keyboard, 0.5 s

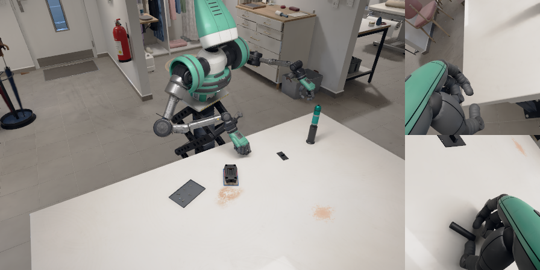R 174 979 1206, -1 100 0, 71 0 -70, 11, tips 18 29 107, 17 66 108, 6 43 74, -10 40 66, -21 39 59. L 618 878 1596, 0 100 0, -74 0 68, 6, tips 18 -32 107, 18 -62 108, 6 -44 74, -10 -40 66, -22 -39 59. Base. Camera 1738, -2 58 82, 100 4 0

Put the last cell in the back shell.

R> f2 s1 x7 thumb 1 6 0 index 1 -5 0
